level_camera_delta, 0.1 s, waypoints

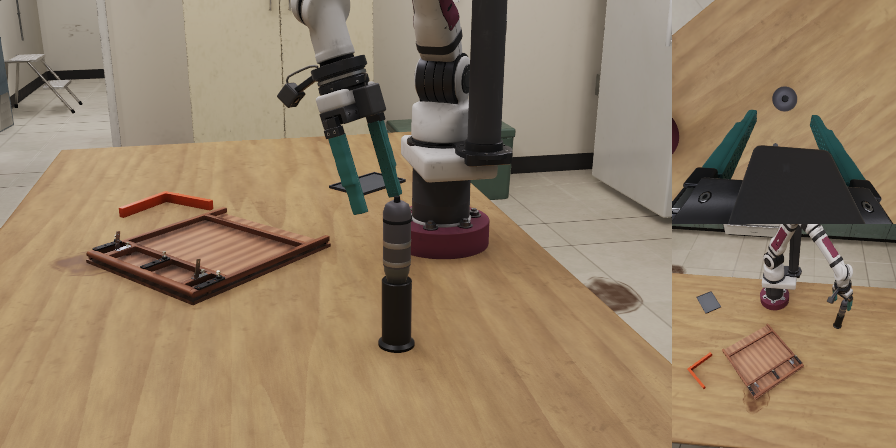R 45 293 956, 27 95 -17, -57 1 -82, 72. Camera 1254, -1 33 95, 100 2 0

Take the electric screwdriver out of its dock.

R512520491498494499500
